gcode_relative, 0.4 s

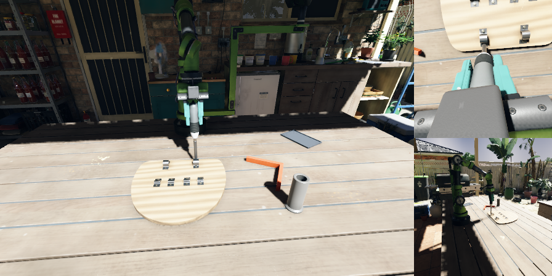R 317 24 178, 16 0 -99, 7 -100 1, 32. Camera 906 29 422, -88 5 -47, 7 100 -2

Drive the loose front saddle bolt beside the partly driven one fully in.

G91 G1 X-0.4 Y-0.2 Z-7.0 A0.4 B0.3 C0.0 S0.4
